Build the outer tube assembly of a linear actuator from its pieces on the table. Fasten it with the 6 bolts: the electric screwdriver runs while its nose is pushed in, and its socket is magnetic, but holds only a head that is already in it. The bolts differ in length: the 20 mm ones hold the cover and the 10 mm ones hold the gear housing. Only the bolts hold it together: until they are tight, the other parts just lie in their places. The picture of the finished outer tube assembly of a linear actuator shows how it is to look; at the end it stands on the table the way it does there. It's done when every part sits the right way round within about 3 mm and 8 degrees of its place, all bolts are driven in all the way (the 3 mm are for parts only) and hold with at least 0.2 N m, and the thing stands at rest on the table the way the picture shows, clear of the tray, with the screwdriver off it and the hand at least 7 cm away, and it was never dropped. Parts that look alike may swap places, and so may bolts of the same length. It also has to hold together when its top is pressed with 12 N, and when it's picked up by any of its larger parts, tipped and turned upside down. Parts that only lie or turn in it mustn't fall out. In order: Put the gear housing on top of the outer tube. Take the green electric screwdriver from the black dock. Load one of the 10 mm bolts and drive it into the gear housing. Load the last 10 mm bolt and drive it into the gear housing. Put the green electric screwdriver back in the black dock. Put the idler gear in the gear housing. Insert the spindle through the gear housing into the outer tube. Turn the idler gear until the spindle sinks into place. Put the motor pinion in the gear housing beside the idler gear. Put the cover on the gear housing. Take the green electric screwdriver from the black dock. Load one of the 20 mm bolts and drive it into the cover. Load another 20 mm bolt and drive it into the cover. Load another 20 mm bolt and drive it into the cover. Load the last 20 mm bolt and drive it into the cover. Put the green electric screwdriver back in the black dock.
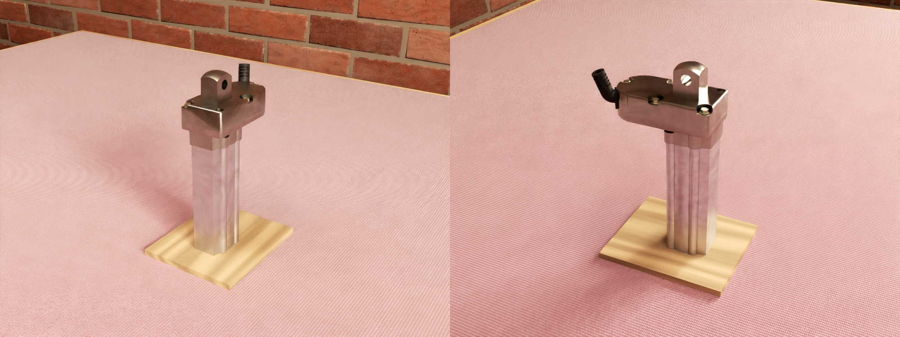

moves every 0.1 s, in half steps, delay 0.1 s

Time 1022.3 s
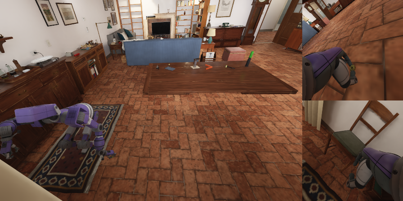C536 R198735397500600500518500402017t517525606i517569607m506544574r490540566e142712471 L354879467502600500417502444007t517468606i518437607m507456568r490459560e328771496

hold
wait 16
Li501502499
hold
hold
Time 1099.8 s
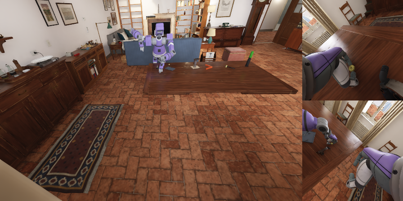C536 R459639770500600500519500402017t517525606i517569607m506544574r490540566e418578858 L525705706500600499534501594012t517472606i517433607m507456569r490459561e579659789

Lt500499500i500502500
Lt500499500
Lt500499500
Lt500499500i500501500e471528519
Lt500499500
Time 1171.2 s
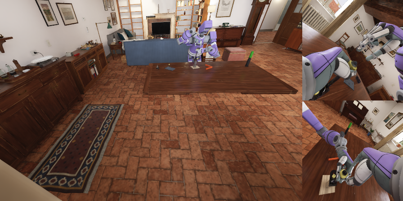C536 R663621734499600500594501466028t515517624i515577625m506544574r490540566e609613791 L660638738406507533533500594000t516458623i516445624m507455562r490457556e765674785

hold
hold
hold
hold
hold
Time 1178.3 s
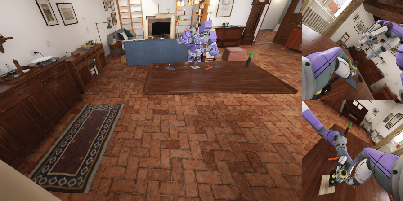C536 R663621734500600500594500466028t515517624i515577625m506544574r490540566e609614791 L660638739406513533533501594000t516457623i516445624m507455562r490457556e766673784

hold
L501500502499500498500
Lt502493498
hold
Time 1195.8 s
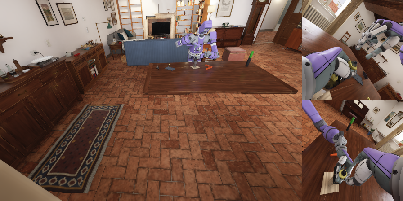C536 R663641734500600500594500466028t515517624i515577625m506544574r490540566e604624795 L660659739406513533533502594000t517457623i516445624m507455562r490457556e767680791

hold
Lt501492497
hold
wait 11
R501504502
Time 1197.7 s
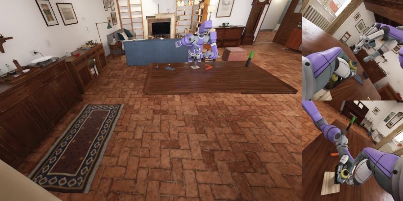C536 R664645736500600499594499466028t515517624i515577625m506544574r490540566e603626797 L660659739406513533533502594000t516457623i516445624m507455562r490457556e767680791

R502538508
R502528504
R500522500
R500516500
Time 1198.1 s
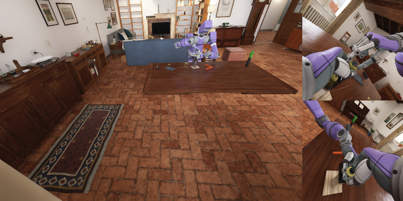C536 R664653737501600498594499467028t515517624i515577625m506544574r490540566e601630800 L660659739406513533533502594000t516457623i516445624m507455562r490457556e767680791

R500508500
hold
Rt500502500i500499500
Rt500506500i500495500
hold
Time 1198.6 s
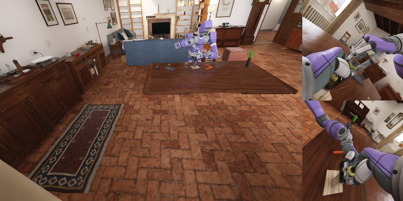C536 R664654737501600498594499467027t515518624i515576625m506544574r490540566e600631800 L660659739406513533533502594000t516457623i516445624m507455562r490457556e767680791

Rt500505500i500495500
R500500500t500505500i500495500
Rt500505500i500495500
Rt500506500i500499500
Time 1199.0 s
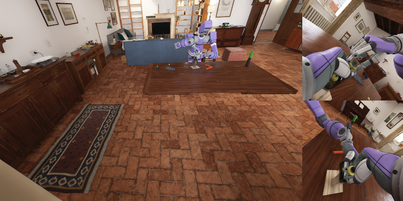C536 R664654737501600498594499467021t515521625i515572626m506543574r490540566e600631800 L660659739406513533533502594000t516457623i516445624m507455562r490457556e767680791

Rt500506500i500501500
Rt500508499
Rt500509499
Ri500499500
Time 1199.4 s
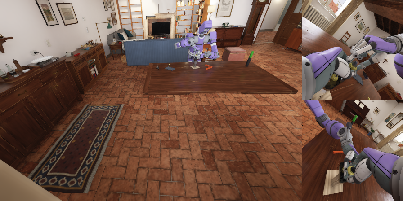C536 R664654737500600498594499467020t515523625i515573626m506544574r490540566e600631800 L660659739406513533533502594000t516457623i516445624m507455562r490457556e767680791

Li501507498
Rt500509499
hold
Rt500509499
Rt500510499
Rt500511499
hold
Rt500512498
Rt500514498
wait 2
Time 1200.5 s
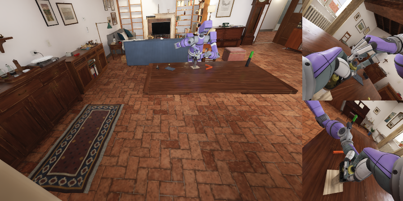C536 R664654737500600498594499467018t514526627i515574626m506544574r490540566e600631800 L660659739406513533533502594000t516457623i516445624m507455562r490457556e768680791

Rt500515498 Lt502492497
hold
Rt500516497
Rt501515496i501492499
Rt501520495i501488498m500500498r500500498
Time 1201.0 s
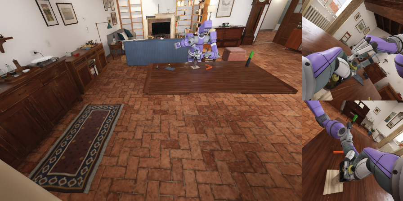C536 R664654737500600498594499467016t514528627i515575626m506544574r490540566e600631800 L660659739406513533533502594000t517457623i516445624m507455562r490457556e768680791

Rt502523493i502484497m500500497r500500497
Rt502523493m500500497
Rm500500497r500500497
Rm500500497r500500497 Lt501492497
Rm500500497
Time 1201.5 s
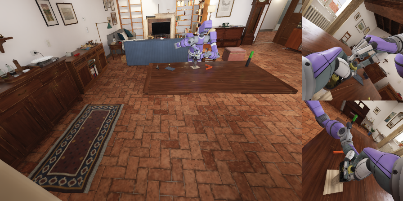C536 R664654737500600498594499467014t515530626i515573626m506544571r490540563e600631800 L660659739406513533533502594000t517458623i516445624m507455562r490457556e768680791

Rm500500497r500500497
Rm500500497
Rm500500497r500501497
Rm500500497
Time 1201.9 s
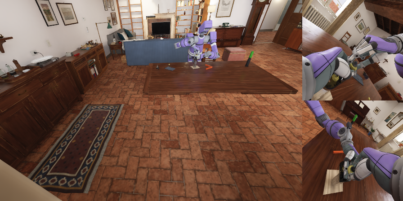C536 R664654737500600498594499467014t515530626i515573626m506544567r490540559e600631800 L660659739406513533533502594000t517458623i516445624m507455562r490457556e768680791

Rr500501498 Li501508497
Rm500501498r500501499
Rr500501499
Rm500501499r500501499
Rr500501499 Lt501496499i501504499
Lt500501500i500500501
Li500499500
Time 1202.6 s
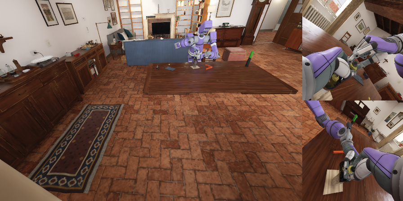C536 R664654737500600498594499467014t515530626i515573626m506545563r490543556e600631800 L660659739406513533533502594000t517458623i516445624m507455562r490457556e768680791

Lt500501500i500499500
Lt500501500i500498500
Lt500502500i499497500
Lt500502500i499497500
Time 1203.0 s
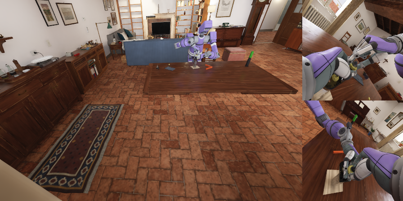C536 R664654737500600498594499467014t514530626i515573626m506545563r490543556e600631800 L660659739406513533533502594000t516460623i516444624m507455563r490457556e768680791

Li499496500
hold
Rt504521494
L499498503t500507500i499491501m500501503r500501503
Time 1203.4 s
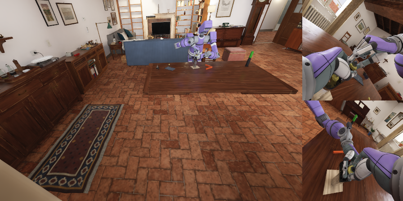C536 R664654737500600498594499467014t513530626i515573626m506545563r490543556e600631800 L660659739406513533533502594000t516462623i516442623m507455563r490457556e768680791

L503498501t499509501i499489502m500501505r500501505
L508500498t499510501i499486502m499501506r500501505
L511500495t499508501m499500511r500501505
L513502494t500508500r500501505
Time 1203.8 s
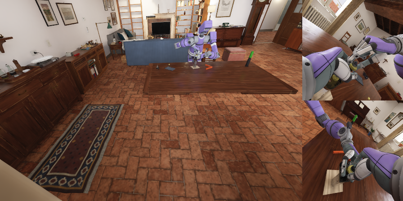C536 R664654737500600498594499467014t515531626i515573626m506545563r490543556e600631800 L661659739406513533533502594011t516470624i515431625m507456567r490458560e768680792

L517502494t500506500i500501500m500500509r500501504e516494497
L522502491t500506500i500499500m500499504
Rt502519495 L528500489m500500499r500501501
L538502486t500503500m500500498
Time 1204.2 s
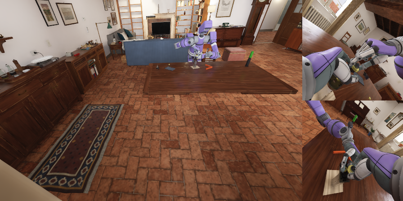C536 R664655737500600498594499467013t515531626i515574626m506545563r490543556e600631800 L665659737406513533533502594021t515478624i515427625m506457577r490459565e771679791

L547502483m500500498
L555500480m500500499
L558500478m500500499
L551502481
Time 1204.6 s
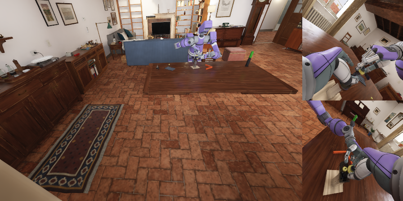C536 R664655737500600498594499467013t515532626i515574626m506545563r490543556e600631800 L674659734406513533533502594024t515480624i515426625m506456575r490460566e777678792

L540502487
L527500491
Rt501518494
hold
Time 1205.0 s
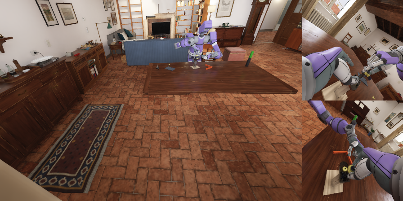C536 R664655737500600498594499467013t515532626i515574626m506545563r490543556e600631800 L683659731406513533533502594024t515480624i515426625m506456575r490460566e781678794

hold
hold
Rt502518495
hold
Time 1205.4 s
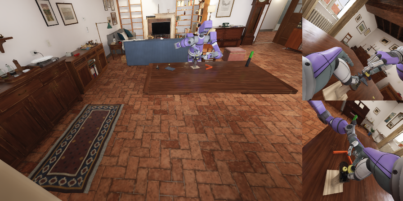C536 R664655737500600498594499467013t515532626i515574626m506545563r490543556e600631800 L683659731406513533533502594024t515480624i515426625m506456575r490460566e781678794

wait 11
Ri501484496
Rt501518495
hold
hold
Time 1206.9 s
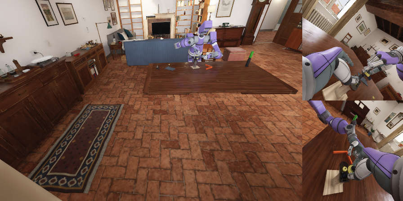C536 R664655737500600498594499467013t515532626i514574626m506545563r490543556e600631800 L683659731406513533533502594024t515480624i515426625m506456575r490460566e781678794

Ri503484497
hold
hold
hold
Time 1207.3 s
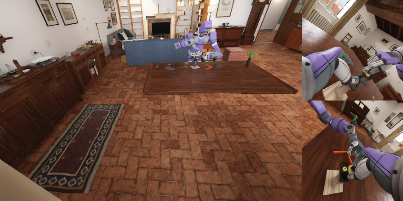C536 R664655737500600498594499467013t514532626i515574626m506545563r490543556e600631800 L683659731406513533533502594024t515480624i515426625m506456575r490460566e781678794

hold
hold
hold
Rt502518495
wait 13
Rt503518495
hold
hold
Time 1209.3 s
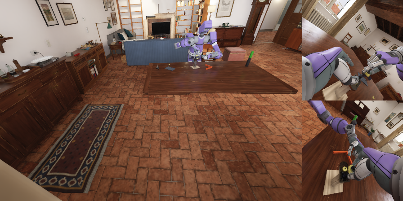C536 R664655737500600498594499467013t515532626i515574626m506545563r490543556e600631800 L683659731406513533533502594024t515480624i515426625m506456575r490460566e781678794

Rt502518495
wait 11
Rt501518495
hold
hold
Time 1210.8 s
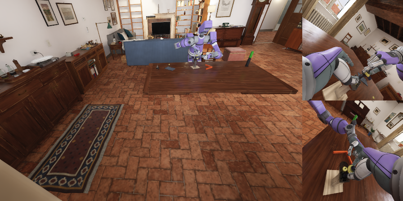C536 R664655737500600498594499467013t515532626i515574626m506545563r490543556e600631800 L683659731406513533533502594024t515480624i515426625m506456575r490460566e781678794

hold
hold
hold
hold
hold
hold
hold
hold
hold
hold
hold
hold
hold
hold
hold
hold
hold
hold
hold
hold
hold
Rt502518495
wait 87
R500506500499508498500
R501516502499520498500
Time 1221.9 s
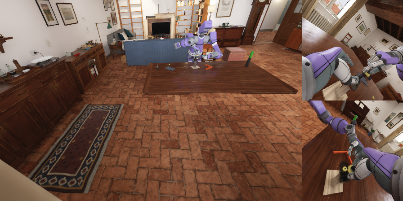C536 R664655737500600498594499467013t515532626i515574626m506545563r490543556e600631800 L683659731406513533533502594024t515480624i515426625m506456575r490460566e781678794

R499524503501528497500
R497526504501530497500
R496524502499530498500
R498524501499530498500e485500523
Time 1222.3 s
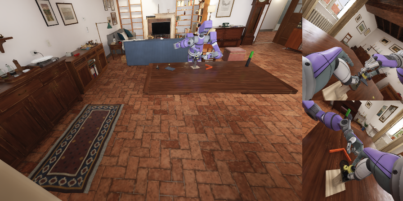C536 R664659737501600498587498451013t515532626i515574626m506545563r490543556e598633804 L683659731406513533533502594024t515480624i515426625m506456575r490460566e781678794

R499520503499526498500
R499514503499518498500
R500508500499510498500
hold
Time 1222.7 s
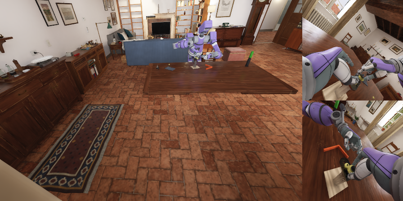C536 R663663738502600497576497435013t515532626i515574626m506545563r490543556e595633807 L683659731406513533533502594024t515480624i515426625m506456575r490460566e781678794

R500500500
hold
hold
hold
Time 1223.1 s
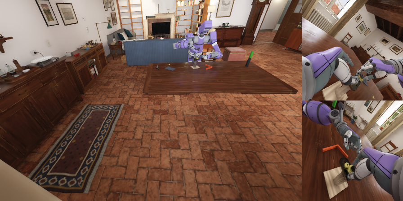C536 R663664738502600497575496434013t515532626i515574626m506545563r490543556e595633808 L683659731406513533533502594024t515480624i515426625m506456575r490460566e781678794

hold
hold
hold
hold
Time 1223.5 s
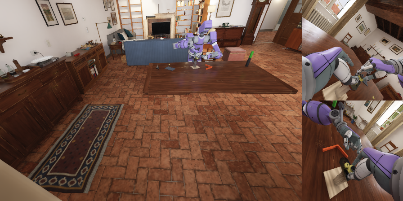C536 R663664738502600497575496434013t515532626i515574626m506545563r490543556e595633808 L683659731406513533533502594024t515480624i515426625m506456575r490460566e781678794

hold
hold
hold
hold
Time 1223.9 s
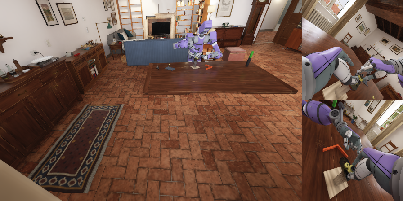C536 R663664738502600497575496434013t515532626i515574626m506545563r490543556e595633808 L683659731406513533533502594024t515480624i515426625m506456575r490460566e781678794

hold
hold
hold
hold
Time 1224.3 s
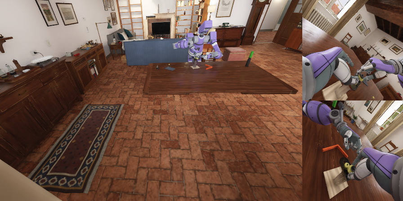C536 R663664738502600497575496434013t515532626i515574626m506545563r490543556e595633808 L683659731406513533533502594024t515480624i515426625m506456575r490460566e781678794

hold
hold
hold
hold
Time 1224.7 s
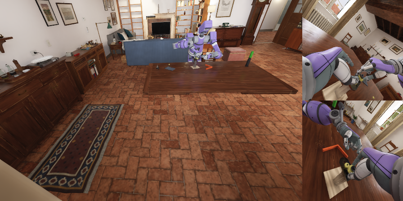C536 R663664738502600497575496434013t515532626i515574626m506545563r490543556e595633808 L683659731406513533533502594024t515480624i515426625m506456575r490460566e781678794

hold
hold
hold
hold
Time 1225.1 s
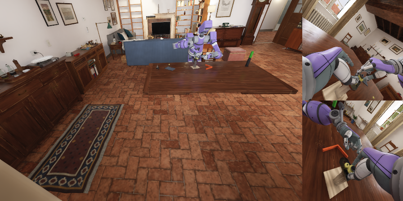C536 R663664738502600497575496434013t515532626i515574626m506545563r490543556e595633808 L683659731406513533533502594024t515480624i515426625m506456575r490460566e781678794

hold
hold
hold
hold
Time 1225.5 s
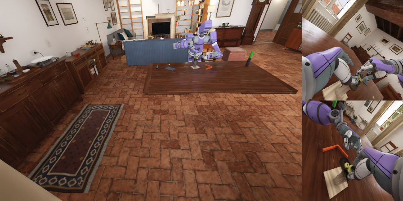C536 R663664738502600497575496434013t515532626i515574626m506545563r490543556e595633808 L683659731406513533533502594024t515480624i515426625m506456575r490460566e781678794

hold
hold
hold
hold
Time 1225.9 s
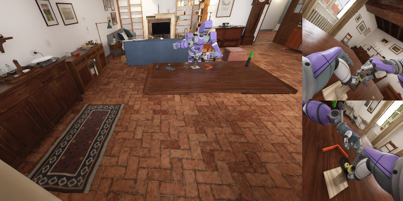C536 R663664738502600497575496434013t515532626i515574626m506545563r490543556e595633808 L683659731406513533533502594024t515480624i515426625m506456575r490460566e781678794

hold
hold
hold
hold
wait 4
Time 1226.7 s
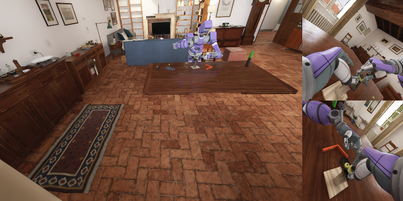C536 R663664738502600497575496434013t515532626i515574626m506545563r490543556e595633808 L683659731406513533533502594024t515480624i515426625m506456575r490460566e781678794

hold
hold
hold
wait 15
R500500500501498502500
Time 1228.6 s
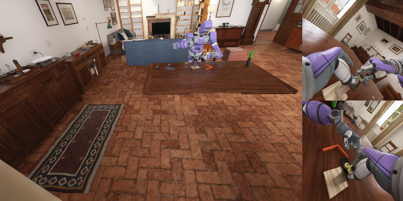C536 R663664738502600497575496434013t515532626i515574626m506545563r490543556e595633808 L683659731406513533533502594024t515480624i515426625m506456575r490460566e781678794

R501500502502494504500
R503500501503492505500
R501500502502494504500
R500500500501496502500
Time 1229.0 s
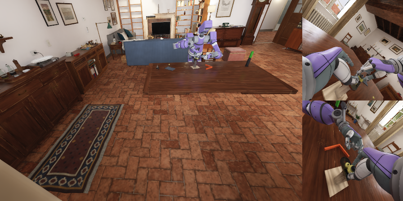C536 R664664738500600498578499437013t515532626i515574626m506545563r490543556e596633807 L683659731406513533533502594024t515480624i515426625m506456575r490460566e781678794

hold
R500498500
hold
hold
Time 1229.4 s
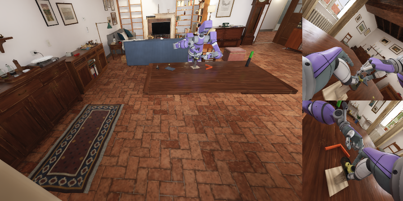C536 R663664738499600498579500438013t515532626i515574626m506545563r490543556e596633806 L683659731406513533533502594024t515480624i515426625m506456575r490460566e781678794

hold
hold
hold
hold
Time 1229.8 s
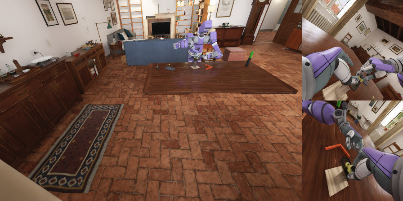C536 R663664738499600498579500438013t515532626i515574626m506545563r490543556e596633806 L683659731406513533533502594024t515480624i515426625m506456575r490460566e781678794

hold
hold
hold
hold
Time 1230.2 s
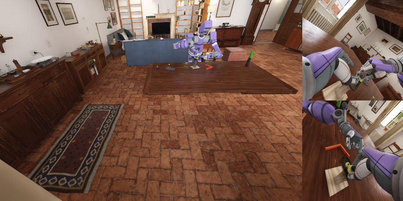C536 R663664738499600498579500438013t515532626i515574626m506545563r490543556e596633806 L683659731406513533533502594024t515480624i515426625m506456575r490460566e781678794

hold
hold
hold
hold
